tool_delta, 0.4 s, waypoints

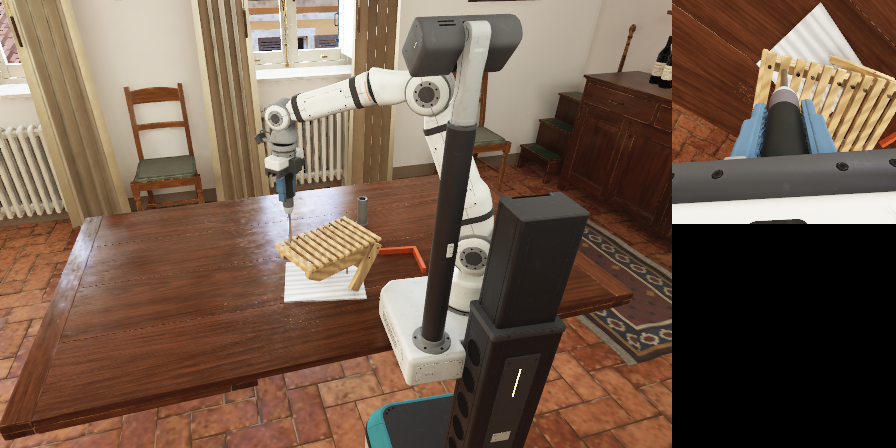R -136 551 1104, 0 100 0, 54 0 84, 31. Base. Camera 874, 0 50 86, 100 0 0

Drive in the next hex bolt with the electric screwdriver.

R499501500500500500470 B500500500
